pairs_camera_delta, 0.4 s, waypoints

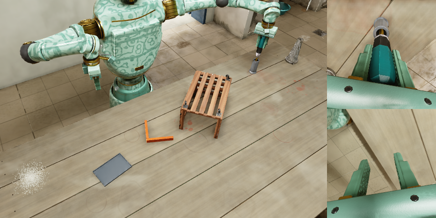R -301 -114 1200, -1 69 72, 28 69 -66, 40. L 571 -374 1539, -1 69 72, -85 -39 36, 29. Base. Camera 1038, 1 -70 -72

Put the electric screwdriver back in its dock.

R: position x=-1 y=+0 z=+0 | L: position x=+0 y=+22 z=+24 rotation rx=-0.3 ry=+0.4 rz=+0.2 grip=-29 | base forward=+0 left=+0 turn_left=+0.0
